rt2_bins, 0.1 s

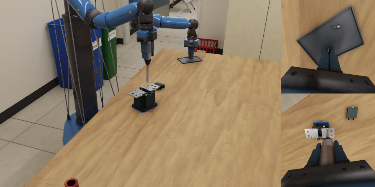R 636 -41 254, 6 2 -100, -22 98 0, 35. L 364 586 15, 1 1 -100, -88 -47 -1, 6. Base. Camera 1641 -910 737, -69 56 -46, 64 77 -2

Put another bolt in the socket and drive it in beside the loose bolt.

0 128 128 128 128 128 128 183 128 128 128 128 128 128 235 128 128 128
